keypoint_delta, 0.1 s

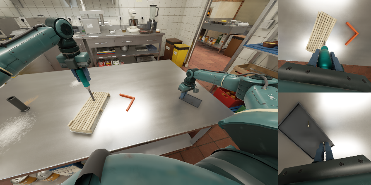R 346 516 527, 0 100 0, -93 0 -37, 7. L -276 259 391, 0 100 1, 100 0 9, 35. Base. Head -21 42. Camera 531, 0 67 74, 100 0 0

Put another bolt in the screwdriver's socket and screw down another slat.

R500500500495500498505500502 L500499500466500497535500503 B500500500
